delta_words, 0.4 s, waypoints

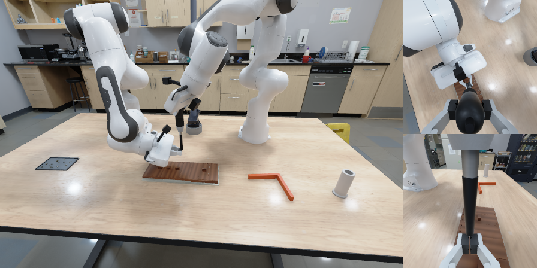R -98 431 672, 97 23 0, 0 0 -100, 2. L -86 246 671, -47 85 25, 46 0 89, 33. Camera 532, -1 46 89, 100 1 0

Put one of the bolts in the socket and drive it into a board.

R right 0 tipaway 0 close 1 L left 1 up 1 ccw 15 close 32
